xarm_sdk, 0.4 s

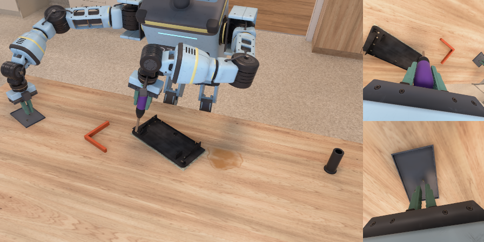R 473 -613 37, 2 3 -100, -93 36 0, 10. L 505 -25 243, -4 -25 -97, 1 -97 25, 34. Base. Camera 1341 382 942, -73 -22 -65, -30 95 1
right.set_servo_cartesian([472.5, -613.1, 36.8, -179.7, 2.0, -111.1])
right.set_gripper_position(80)
left.set_servo_cartesian([505.2, -25.1, 242.6, 165.6, 2.5, -0.3])
left.set_gripper_position(266)
base.move(0.0, 0.0, 0.0)

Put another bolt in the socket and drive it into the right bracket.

right.set_servo_cartesian([468.5, -613.4, 22.8, -179.7, 2.0, -104.3])
left.set_servo_cartesian([505.0, -25.0, 243.7, 165.6, 2.5, -0.3])
left.set_gripper_position(195)
